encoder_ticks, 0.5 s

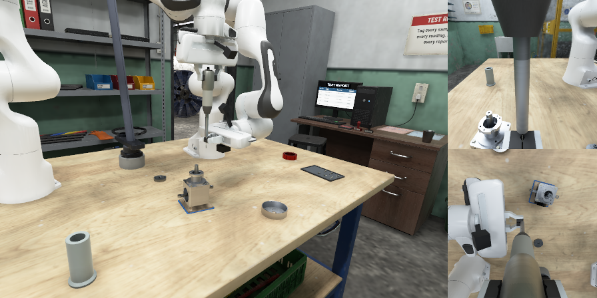R joints 9 -2 47 115 2 67 55, 367 94 372, 1 0 -100, 0 -100 0, 37. L joints -13 10 23 159 98 81 12, 366 105 179, 0 -100 -6, -100 0 0, 1. Camera 1004 -402 389, -71 64 -28, 66 75 5
2147,2021,2578,3352,2068,2807,2669,37,1902,2157,2308,3854,3162,2971,2181,1

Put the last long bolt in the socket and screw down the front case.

2147,2024,2579,3353,2068,2808,2670,0,1903,2161,2308,3854,3167,2968,2176,0
